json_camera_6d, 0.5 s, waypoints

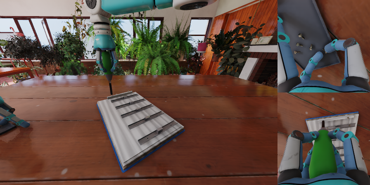R -133 -103 404, 0 90 43, 93 15 -33, 26, tips 0 -21 122, 20 0 122, 0 19 122, -21 0 122. L -463 115 307, 0 91 43, -3 -43 90, 10, tips 0 12 111, 95 0 110, 0 -12 111, -92 0 112. Base. Head -24 25. Camera 239, 0 -91 -42
{"right": {"position": [-0.133, -0.103, 0.404], "rotation": [0.360, -0.406, 0.840, 0.933, 0.153, -0.325], "gripper": 0.026, "thumb": [0.000, -0.021, 0.122], "index": [0.020, 0.000, 0.122], "middle": [0.000, 0.019, 0.122], "ring": [-0.021, 0.000, 0.122]}, "left": {"position": [-0.463, 0.115, 0.307], "rotation": [-1.000, 0.008, -0.026, -0.027, -0.425, 0.905], "gripper": 0.010, "thumb": [0.000, 0.012, 0.111], "index": [0.095, 0.000, 0.110], "middle": [0.000, -0.012, 0.111], "ring": [-0.092, 0.000, 0.112]}, "base": [0.000, 0.000, 0.000], "head": [-0.415, 0.437]}

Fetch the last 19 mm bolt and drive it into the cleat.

{"right": {"position": [-0.134, -0.099, 0.406], "rotation": [0.360, -0.407, 0.840, 0.933, 0.155, -0.325], "gripper": 0.012, "thumb": [0.001, 0.010, 0.101], "index": [-0.020, -0.001, 0.089], "middle": [0.003, -0.022, 0.086], "ring": [0.017, -0.001, 0.092]}, "left": {"position": [-0.463, 0.115, 0.306], "rotation": [-1.000, 0.008, -0.026, -0.027, -0.425, 0.905], "gripper": 0.010, "thumb": [0.000, 0.011, 0.111], "index": [0.097, 0.000, 0.108], "middle": [0.000, -0.012, 0.111], "ring": [-0.096, 0.000, 0.108]}, "base": [0.000, 0.000, -0.001], "head": [-0.417, 0.437]}
